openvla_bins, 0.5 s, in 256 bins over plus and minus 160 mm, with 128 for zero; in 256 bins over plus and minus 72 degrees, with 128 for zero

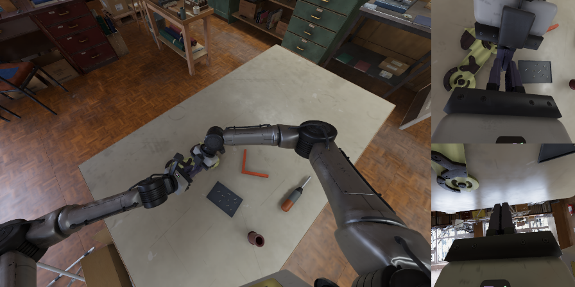R -78 112 628, -44 76 48, 72 61 -32, 2. L -97 113 587, 54 -21 81, 72 61 -33, 13. Base. Head -16 62. Camera 733, 0 -47 -88

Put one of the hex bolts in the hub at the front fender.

128 128 128 128 128 128 0 131 126 134 128 127 128 35 128 128 128 128 128
